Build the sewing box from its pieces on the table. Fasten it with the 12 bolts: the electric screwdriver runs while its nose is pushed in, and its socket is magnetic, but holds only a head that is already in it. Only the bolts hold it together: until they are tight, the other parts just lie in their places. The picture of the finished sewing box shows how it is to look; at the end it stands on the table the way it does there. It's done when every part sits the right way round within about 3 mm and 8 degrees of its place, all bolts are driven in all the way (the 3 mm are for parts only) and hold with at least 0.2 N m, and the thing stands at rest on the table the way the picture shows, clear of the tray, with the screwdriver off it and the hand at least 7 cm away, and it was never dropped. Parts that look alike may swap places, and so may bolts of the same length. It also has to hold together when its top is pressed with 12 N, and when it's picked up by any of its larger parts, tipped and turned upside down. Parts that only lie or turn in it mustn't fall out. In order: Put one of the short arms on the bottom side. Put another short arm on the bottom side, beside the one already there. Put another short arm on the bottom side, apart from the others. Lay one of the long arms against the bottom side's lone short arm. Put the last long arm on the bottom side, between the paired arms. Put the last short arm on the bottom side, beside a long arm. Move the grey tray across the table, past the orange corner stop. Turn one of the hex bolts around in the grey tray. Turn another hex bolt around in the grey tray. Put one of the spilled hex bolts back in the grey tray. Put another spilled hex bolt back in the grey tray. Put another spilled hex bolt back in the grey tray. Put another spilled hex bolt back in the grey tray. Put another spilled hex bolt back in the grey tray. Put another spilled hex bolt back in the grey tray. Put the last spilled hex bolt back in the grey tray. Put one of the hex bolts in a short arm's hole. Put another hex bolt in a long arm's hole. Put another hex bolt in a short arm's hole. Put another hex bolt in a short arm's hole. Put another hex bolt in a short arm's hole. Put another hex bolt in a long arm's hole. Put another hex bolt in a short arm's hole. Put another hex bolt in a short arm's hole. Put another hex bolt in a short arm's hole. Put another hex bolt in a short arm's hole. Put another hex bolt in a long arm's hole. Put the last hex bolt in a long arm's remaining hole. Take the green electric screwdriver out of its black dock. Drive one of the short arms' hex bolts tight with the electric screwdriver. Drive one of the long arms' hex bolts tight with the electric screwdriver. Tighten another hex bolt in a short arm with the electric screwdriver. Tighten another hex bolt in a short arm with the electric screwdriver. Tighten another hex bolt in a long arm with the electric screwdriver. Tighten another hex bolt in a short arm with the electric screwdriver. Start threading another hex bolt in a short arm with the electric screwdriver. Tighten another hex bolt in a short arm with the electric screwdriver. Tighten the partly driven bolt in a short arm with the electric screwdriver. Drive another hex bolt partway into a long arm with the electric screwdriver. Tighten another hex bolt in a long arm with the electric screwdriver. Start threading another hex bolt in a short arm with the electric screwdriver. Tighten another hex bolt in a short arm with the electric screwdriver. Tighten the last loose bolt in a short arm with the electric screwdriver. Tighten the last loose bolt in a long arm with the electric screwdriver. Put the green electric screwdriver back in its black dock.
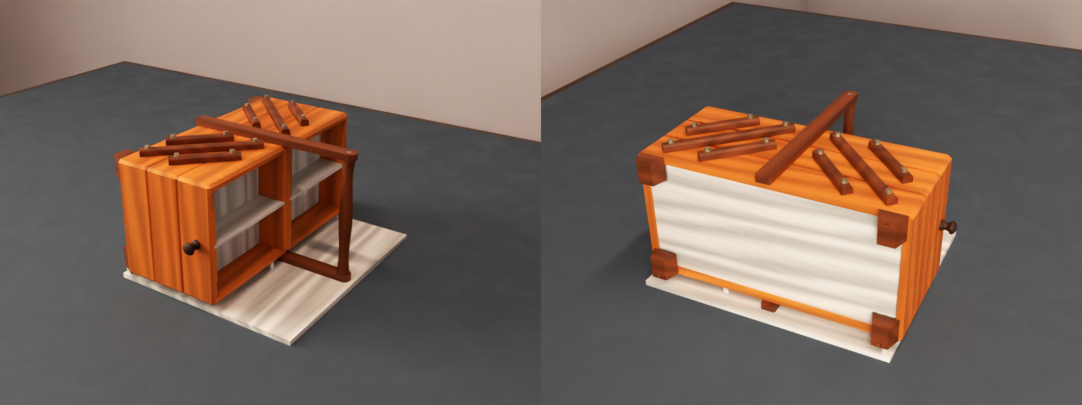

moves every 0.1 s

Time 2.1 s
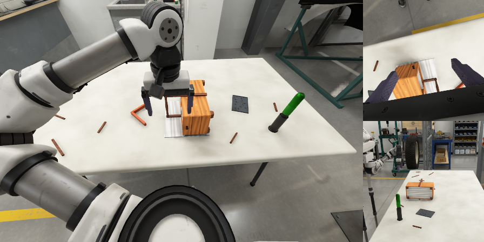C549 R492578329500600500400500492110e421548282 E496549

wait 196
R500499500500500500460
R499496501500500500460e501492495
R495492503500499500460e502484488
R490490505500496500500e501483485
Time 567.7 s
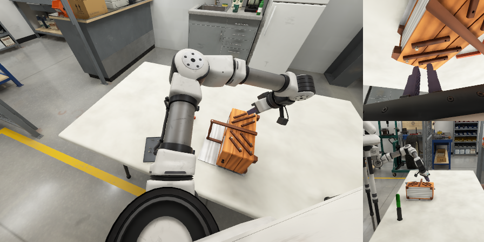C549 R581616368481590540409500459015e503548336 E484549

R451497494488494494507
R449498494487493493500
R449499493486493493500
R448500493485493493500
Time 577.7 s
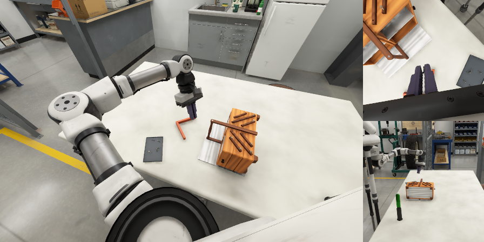C549 R518615358521594472421499439006e435564315 E484549

R549490510510508507500
R550492510510509506500
R551493510510508506500
R551495510510508506500
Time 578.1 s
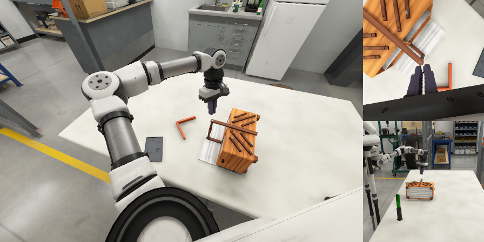C549 R539612362509598483414499449006e452557326 E484549

R550498510511508505500
R548500510510508504500
R544502510509507504500
R539504509507505503500
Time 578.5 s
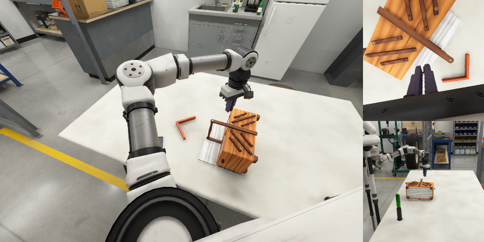C549 R558612367501600496409499458006e472553334 E484549

R533506507505504502500
R525508505503502501500
R519509503502501500500
R512509502
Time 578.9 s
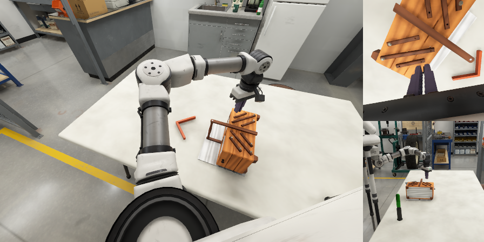C549 R568615368500600500408500461006e483554337 E484549

R506508501
R502505500
hold
hold
hold
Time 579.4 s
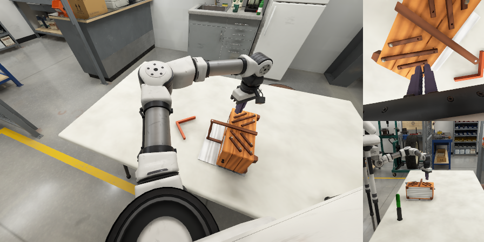C549 R569617369500600500408500461006e484555337 E484549

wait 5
R500501500
R500504500
R500507500
R499509500
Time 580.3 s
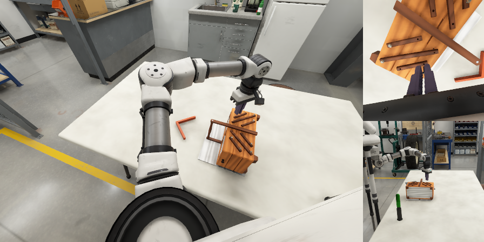C549 R569619369500600500408500461006e484556337 E484549

R499509499
R499507499
R500505500
R500504501
